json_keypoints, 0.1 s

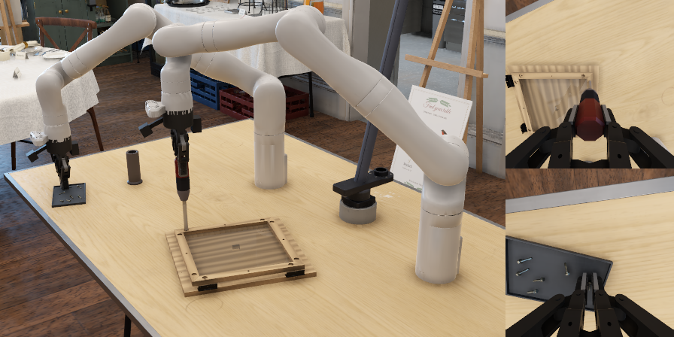R 588 -665 28, 0 0 -100, -12 -99 0, 6. L 442 -172 206, 0 2 -100, -33 -94 -2, 32. Camera 1166 1222 821, -52 -77 -37, -83 56 -2
{"right": {"points": [588.4, -664.8, 148.2, 589.8, -651.5, 28.2, 586.7, -677.5, 28.1]}, "left": {"points": [441.7, -173.6, 326.0, 432.9, -196.1, 205.6, 450.4, -147.0, 206.4]}}

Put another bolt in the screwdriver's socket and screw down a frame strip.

{"right": {"points": [587.9, -661.4, 149.7, 589.1, -648.6, 29.7, 586.1, -673.4, 29.6]}, "left": {"points": [441.6, -173.4, 320.2, 434.5, -191.5, 199.9, 448.7, -151.6, 200.5]}}
